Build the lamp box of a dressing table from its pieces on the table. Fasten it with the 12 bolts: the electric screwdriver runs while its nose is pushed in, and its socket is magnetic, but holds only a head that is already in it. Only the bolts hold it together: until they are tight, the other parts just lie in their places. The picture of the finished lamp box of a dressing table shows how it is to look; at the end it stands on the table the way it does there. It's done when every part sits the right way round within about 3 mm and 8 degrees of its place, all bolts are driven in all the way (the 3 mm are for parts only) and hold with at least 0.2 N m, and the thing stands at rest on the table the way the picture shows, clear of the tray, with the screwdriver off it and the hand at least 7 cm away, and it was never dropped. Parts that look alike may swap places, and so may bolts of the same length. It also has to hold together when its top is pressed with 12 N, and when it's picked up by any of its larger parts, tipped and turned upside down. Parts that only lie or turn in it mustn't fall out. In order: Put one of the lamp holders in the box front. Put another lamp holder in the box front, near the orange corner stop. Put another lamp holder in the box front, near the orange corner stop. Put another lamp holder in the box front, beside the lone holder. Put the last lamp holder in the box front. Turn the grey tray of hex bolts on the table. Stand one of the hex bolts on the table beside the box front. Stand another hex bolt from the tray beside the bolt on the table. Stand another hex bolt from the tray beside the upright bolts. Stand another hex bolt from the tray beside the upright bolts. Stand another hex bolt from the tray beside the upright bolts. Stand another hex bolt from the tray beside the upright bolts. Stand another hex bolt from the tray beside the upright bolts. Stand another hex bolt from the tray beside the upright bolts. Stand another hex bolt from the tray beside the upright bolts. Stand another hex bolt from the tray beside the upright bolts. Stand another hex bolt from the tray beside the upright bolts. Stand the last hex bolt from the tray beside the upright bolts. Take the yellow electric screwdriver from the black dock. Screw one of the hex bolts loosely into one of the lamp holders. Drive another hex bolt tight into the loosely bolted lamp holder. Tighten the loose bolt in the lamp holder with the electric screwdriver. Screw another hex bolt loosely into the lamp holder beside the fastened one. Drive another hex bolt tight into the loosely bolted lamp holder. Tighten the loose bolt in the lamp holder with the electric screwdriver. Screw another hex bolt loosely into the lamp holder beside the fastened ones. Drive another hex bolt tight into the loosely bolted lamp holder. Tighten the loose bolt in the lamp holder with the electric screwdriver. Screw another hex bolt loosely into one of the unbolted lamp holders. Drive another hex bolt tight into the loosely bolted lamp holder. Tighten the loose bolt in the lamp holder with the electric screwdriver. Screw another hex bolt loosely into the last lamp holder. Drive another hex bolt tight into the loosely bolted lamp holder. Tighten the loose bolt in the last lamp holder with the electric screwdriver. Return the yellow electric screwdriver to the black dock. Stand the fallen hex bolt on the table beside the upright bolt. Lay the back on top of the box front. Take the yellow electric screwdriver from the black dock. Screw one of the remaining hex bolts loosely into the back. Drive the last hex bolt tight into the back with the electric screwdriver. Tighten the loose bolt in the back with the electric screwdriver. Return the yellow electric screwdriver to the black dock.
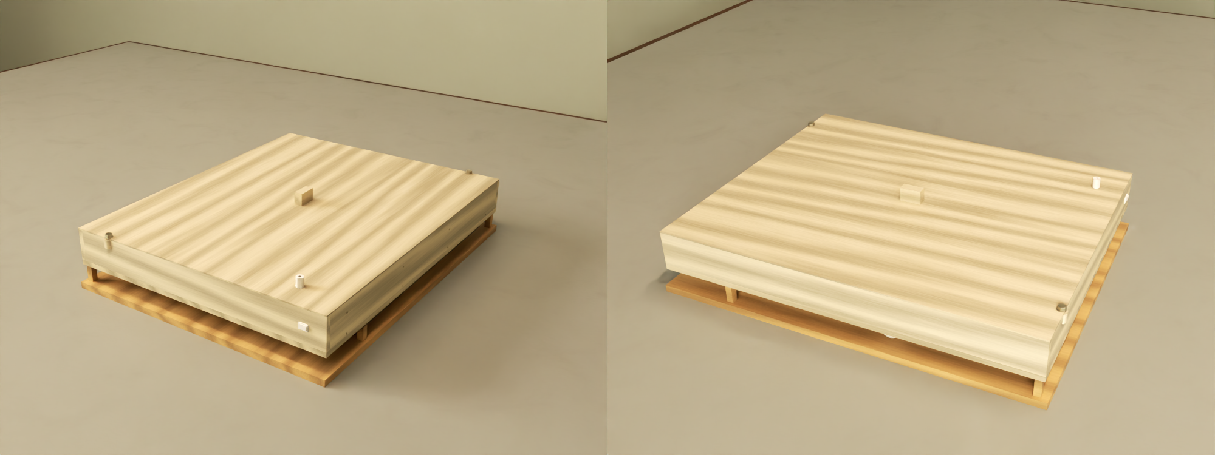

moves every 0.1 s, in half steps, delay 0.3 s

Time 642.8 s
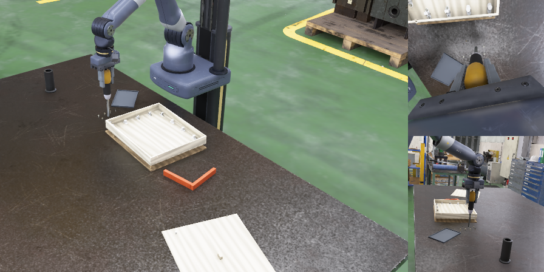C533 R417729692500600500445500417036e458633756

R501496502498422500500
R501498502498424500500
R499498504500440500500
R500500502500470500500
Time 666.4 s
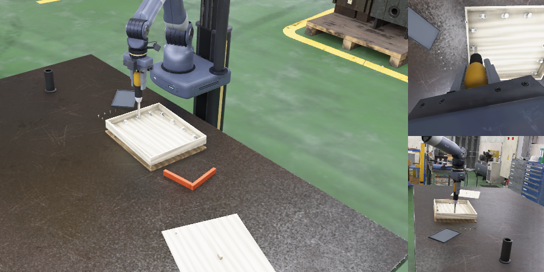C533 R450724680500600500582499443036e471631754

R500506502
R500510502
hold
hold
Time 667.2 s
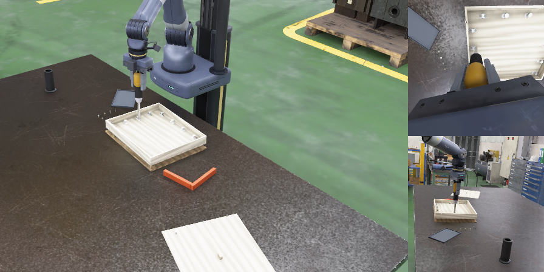C533 R450724680500600500582500443036e471631754

hold
hold
hold
hold
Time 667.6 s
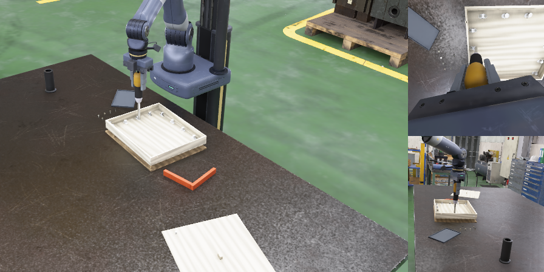C533 R450724680500600500582500443036e471631754

hold
hold
hold
hold
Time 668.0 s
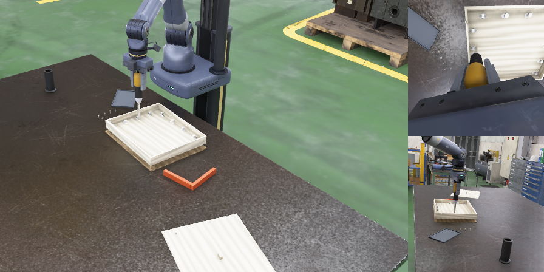C533 R450725680500600500583500444036e471631754

hold
hold
hold
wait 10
R501502502
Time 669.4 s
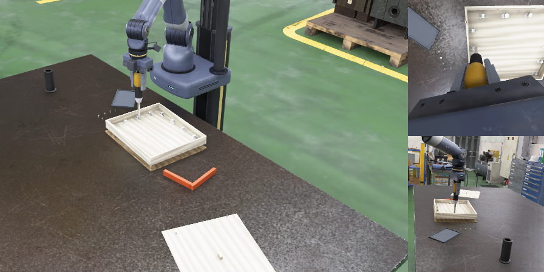C533 R450725680500600500582500443036e471631754

R501500502
R501498504
R499496504500498500500
R499498504500492500500
R500498502500490500500
R500496502
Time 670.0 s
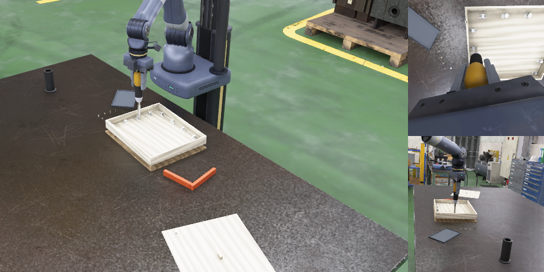C533 R450724680500600500582500443036e471631754

R500494502
R499492504
R499490504
hold
hold
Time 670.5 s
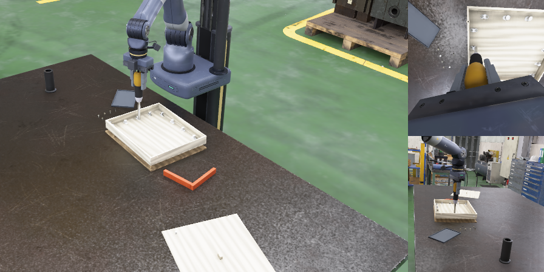C533 R450724680500600500585500447036e471630754

hold
hold
hold
hold
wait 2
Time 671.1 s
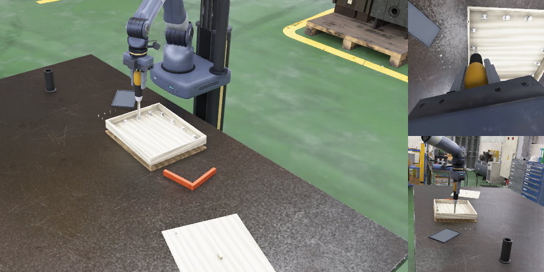C533 R450723680500600500585500447036e471630755

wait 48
R501494502
R501488502
R500476502
R500460502
R481450510500508500500
R451450525500520500500
R423462537500532498500
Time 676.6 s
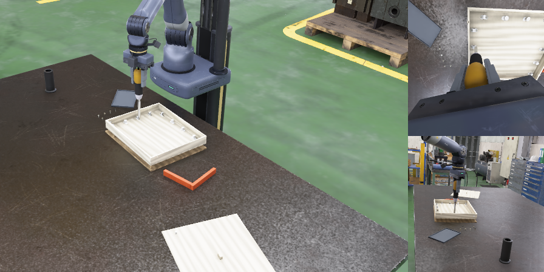C533 R450720680500600500585500447036e472630755

R410482542500540500500
R400498546500542500500
R400506548500544500500
R400508546500544502500
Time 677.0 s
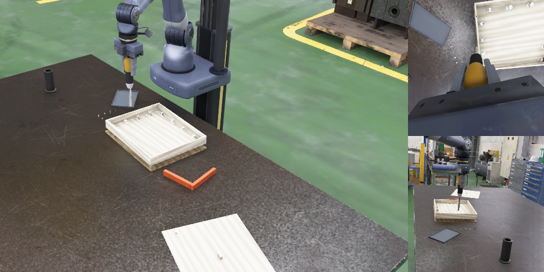C533 R438711685501600500574499433036e469628760

R400508546500542502500
R407512543500540500500
R417520538502536500500
R435526530501528502500
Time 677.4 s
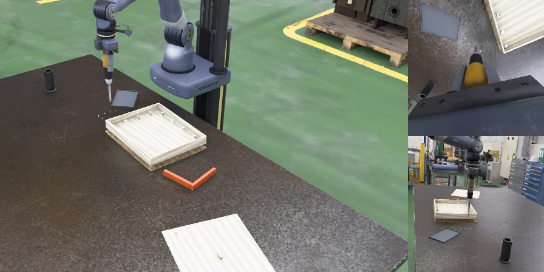C533 R416713695500600499548499412036e462629762

R463528518500518502500
R481522510
R493512504500502500500
R499504504
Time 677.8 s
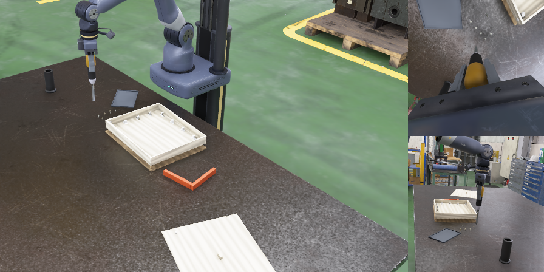C533 R400718702500600500526500403036e454631762

hold
hold
hold
hold
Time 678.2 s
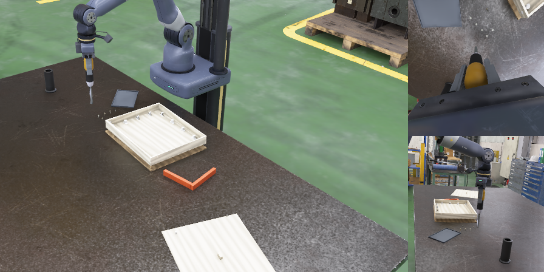C533 R398722703500600500523500403036e452632762

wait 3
B500506500
B500520500
B500535500
B500545500
B500544500
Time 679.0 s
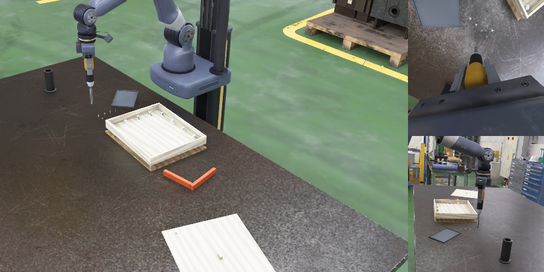C533 R399721702500600500524499403036e452632761

B500534500
B500518500
hold
hold
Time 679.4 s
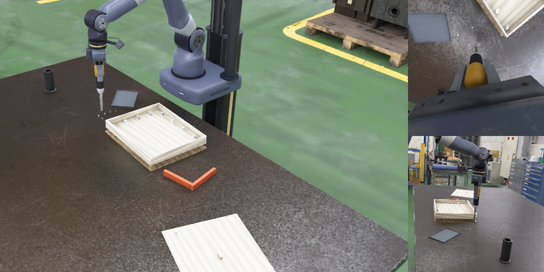C533 R412721688500600500524500403036e464632748

hold
hold
hold
hold
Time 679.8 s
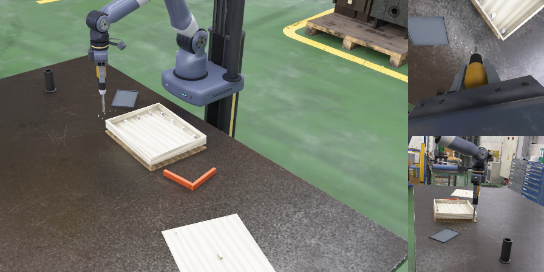C533 R413721687500600500524500403036e467632745

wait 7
R501498502
R501500502
R500506502
R500512502
R500514502
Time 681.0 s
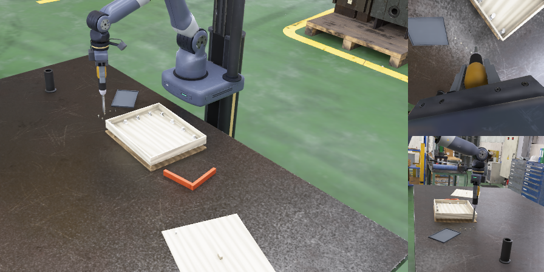C533 R414722687500600500524500403036e467632745

R500508502
R501502502
hold
hold
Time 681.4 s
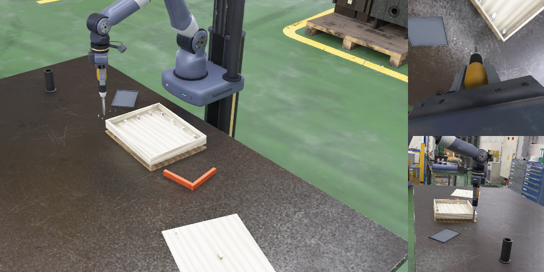C533 R414724687500600500524500403036e466633745

hold
hold
hold
R500498502
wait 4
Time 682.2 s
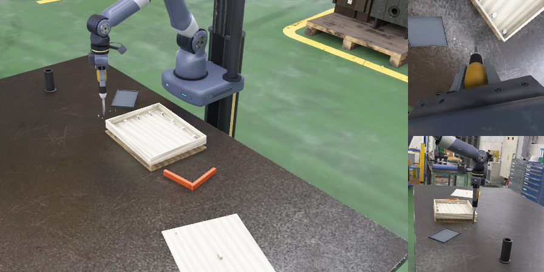C533 R414725687500600500524500403036e466633744

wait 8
R500498502
R496500501
R493502502
R491504502
R493504502
R498504501
R501502502
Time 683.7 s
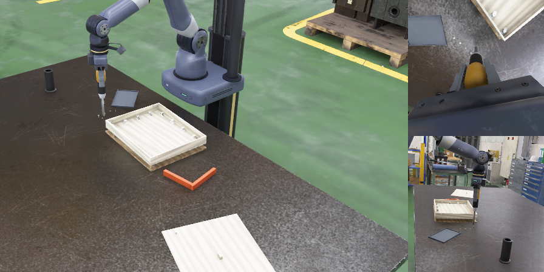C533 R413726687500600500524500403036e465634744

R501502502
hold
hold
hold
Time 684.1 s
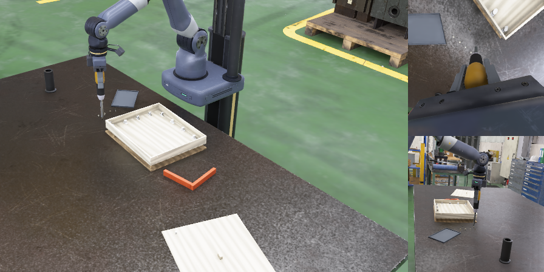C533 R412728687500600500524500403036e465634743

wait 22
R500500500
R500504500
R500506500500506500500
R501502502500520500500
R501502502498538500500
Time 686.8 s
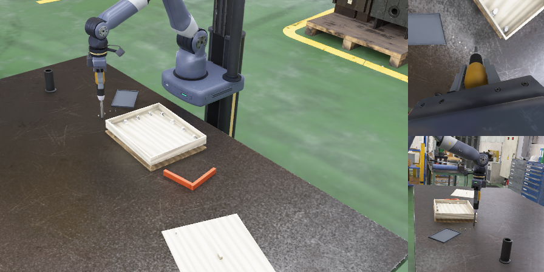C533 R412728687500600500524500403036e464634743

R501502502498558500500
R500500502500572500500
R500500500500580502500
R502498500500582502500
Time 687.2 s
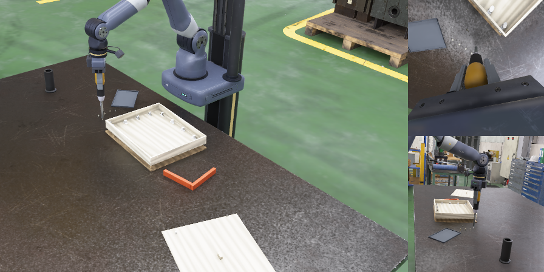C533 R412729687500600500508500400036e464635743

R501498502500582500500
R500498502500584500500
R500498502500586500500
R500498502500588500500
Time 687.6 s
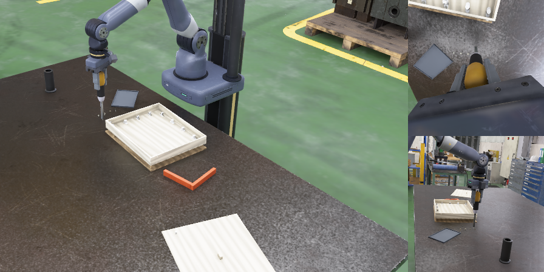C533 R412729687499600500452500412036e464635743

R500498502500588500500
R500498500500586500500
R500498500500586500500
R501498502500584500500
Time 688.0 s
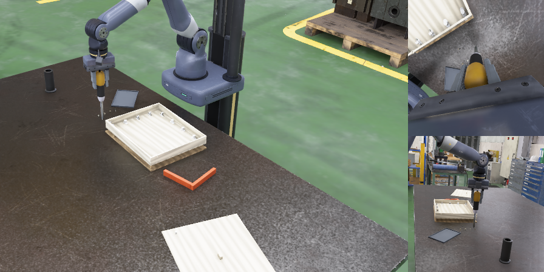C533 R412729687499600500409500459036e464635743

R501498502498580500500
R501498502498578500500
R500498502500576500500
R500498502500562500500
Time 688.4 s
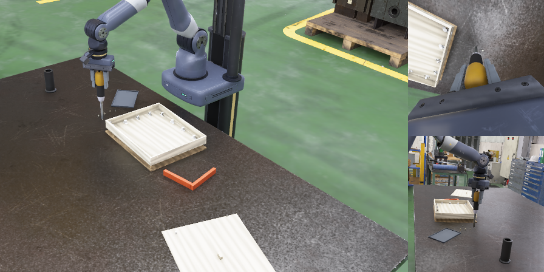C533 R411729686500600501403499523036e464635742

R501500502500532500500
hold
hold
hold
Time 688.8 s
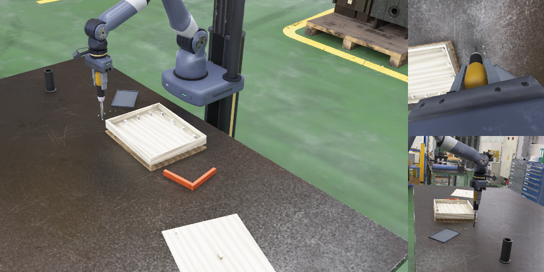C533 R411729687500600501428500570036e464635743

hold
hold
hold
hold
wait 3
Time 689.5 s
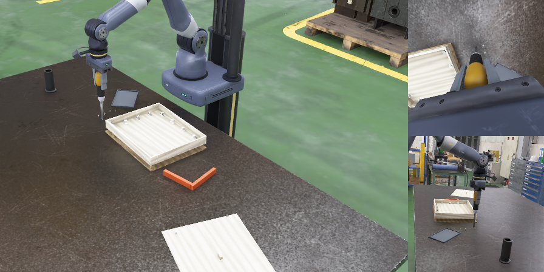C533 R411729687500600500431499573036e464635743

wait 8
R500498502
R500492502
R500480500
R504464499
R514448491
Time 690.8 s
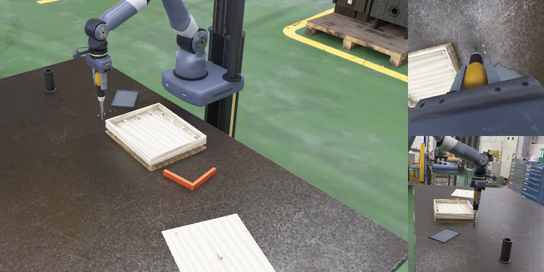C533 R411729687500600501431499572036e464635743

R529438480500498500500
R554440466500494500500
R571450451498492500500
R582460444498492500500
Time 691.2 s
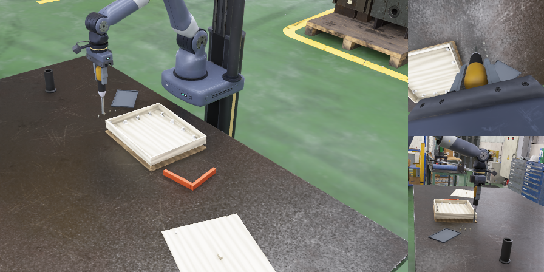C533 R413721685500600501431499572036e466634744

R586470443500492500500
R586476443500492500500
R586480441500492500500
R586484441498492500500
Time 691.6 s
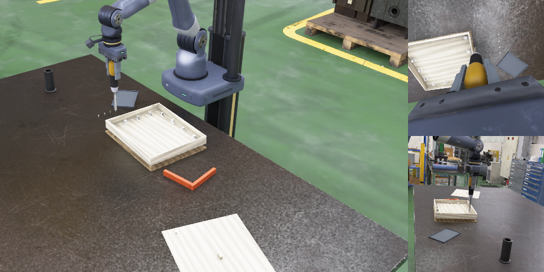C533 R429711674500600501427499568036e473631743

R586486443498490500500
R583486444500490500500
R584486442500492498500
R586486443499492498500
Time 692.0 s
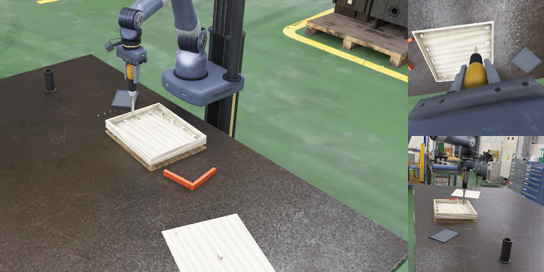C533 R448708660499600501423499564036e480632737

R583488444498492500500
R583494444500492500500
R584502442500492500500
R578516449498492500500
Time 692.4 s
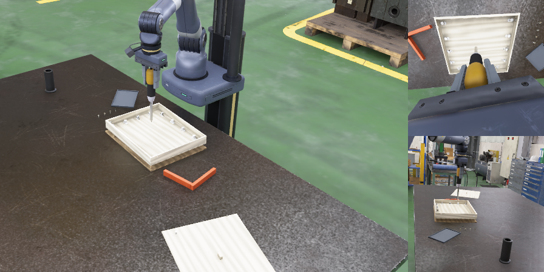C533 R467705647500600501419500558036e486636730

R568530459498492500500
R543540473
R519542488
R504532499
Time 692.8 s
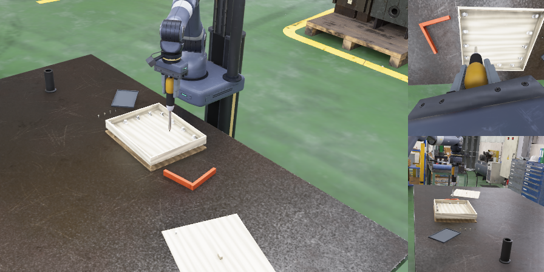C533 R484708635499600501415499553036e492642720

R501522502
R501512502
R500504502
hold
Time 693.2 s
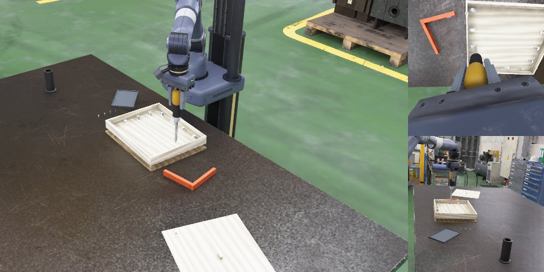C533 R488717632500600500415499552036e494646716

hold
hold
hold
hold
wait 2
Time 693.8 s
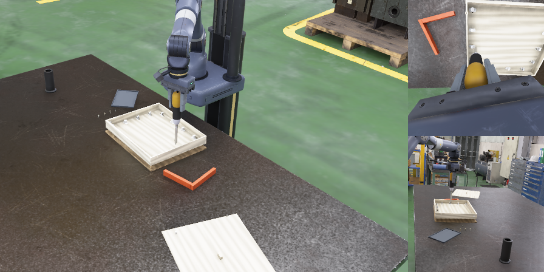C533 R488718632500600500415499552036e494646715

hold
hold
hold
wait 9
R504502501
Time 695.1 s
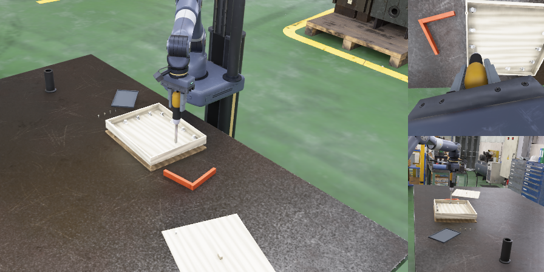C533 R488718632500600500415499552036e494646715

R509506498
R509508498
R502504499
R500504502
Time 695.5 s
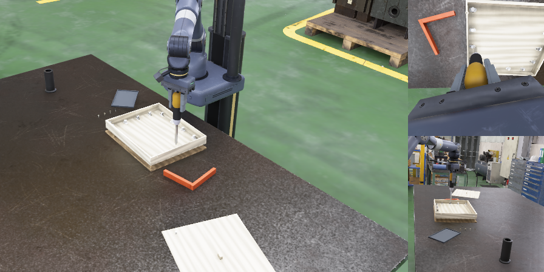C533 R489719631500600500415499552036e494647715

R500502502
R500500502
hold
hold
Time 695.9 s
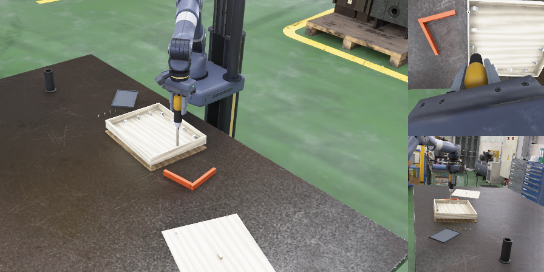C533 R490721631500600500415499552036e495647714

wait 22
R501500504
R501506502
R501504502
R500500502
hold
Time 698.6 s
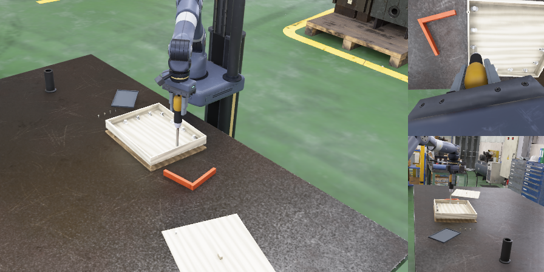C533 R490722631500600500415499552036e495648714

hold
hold
hold
hold
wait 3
